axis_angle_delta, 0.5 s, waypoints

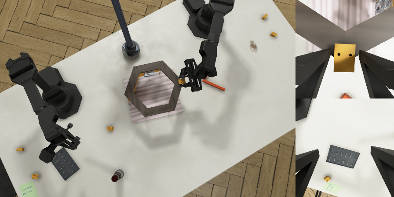R 310 -469 268, 2 -2 -100, 86 50 1, 66. L 329 113 207, -14 -36 -92, -95 30 2, 36. Camera 515 -192 1414, -16 10 -98, 50 87 0

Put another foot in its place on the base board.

right rotation: -0.27 -0.91 0.31 0.1
left position: 0.9 1.7 3.9; rotation: -0.46 -0.75 -0.48 1.1
